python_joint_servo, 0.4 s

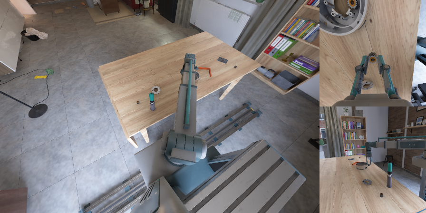R joints 41 89 108 74 0 -89 62, 533 -421 117, 0 0 -100, -98 22 0, 26. Torso joints 630. Base. Camera 14 136 844, 45 -26 -85, -50 -87 0
arm.servo_j([0.718, 1.547, 0.108, 0.074, 0.003, -1.550, 1.075])
arm.gripper.move(0.026)
torso.move(0.630)
base.move(0.000, 0.000, 0.000)

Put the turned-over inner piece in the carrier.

arm.servo_j([0.772, 1.553, 0.159, 0.126, -0.002, -1.556, 1.040])
arm.gripper.move(0.015)
